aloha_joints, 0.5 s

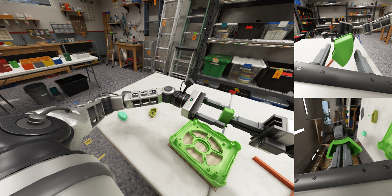R joints 55 43 -60 99 145 -43 -2, 449 -3 246, 0 100 -2, 25 -2 -97, 5. L joints 52 43 -57 99 146 -45 86, 449 13 247, -1 -100 0, -97 0 -26, 62. Torso joints 354. Base. Head 40 35. Camera 107 57 484, 63 53 -57, 64 -77 0
[0.907, 0.754, -0.998, 1.722, 2.554, -0.786, 1.502, 0.56, 0.954, 0.750, -1.052, 1.733, 2.538, -0.743, -0.031, 0.04, 0.354, 0.000, 0.000, 0.000, 0.700, 0.610]

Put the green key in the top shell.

[0.804, 0.797, -0.838, 1.713, 2.512, -0.911, 1.536, 0.56, 0.957, 0.751, -1.051, 1.734, 2.538, -0.742, -0.028, 0.00, 0.353, 0.000, 0.000, 0.000, 0.698, 0.610]
